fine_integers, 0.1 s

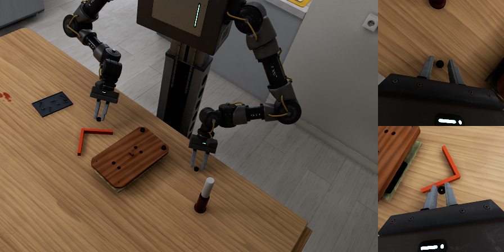R 413 -165 68, 67 16 -72, 30 -95 6, 19. L 388 296 33, 52 15 -84, 28 -96 0, 35. Base. Camera 1307 457 1250, -66 -17 -73, -42 89 17
41251,-16479,6807,-28287,-4674,-11427,1936,38822,29617,3256,-29127,-4197,-8534,3538,0,0,0

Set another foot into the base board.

46091,-13467,7763,-28401,-4448,-11484,1252,38816,29594,3255,-29131,-4194,-8541,3538,3,-1,-5
